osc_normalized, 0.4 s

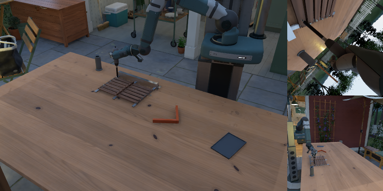R 67 -662 172, -55 -82 -16, 83 -54 -12, 0, tips 35 62 104, 20 36 69, 5 35 71. Base. Camera 1469 41 880, -79 -28 -55, -32 95 -1

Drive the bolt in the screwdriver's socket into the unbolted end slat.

[-0.045, -0.072, 0.024, -0.004, 0.004, -0.014, 1.00, 0.000, 0.000, 0.000, 0.000, 0.000, 0.000, 0.000, 0.000, 0.000, 0.000, 0.000, 0.000]
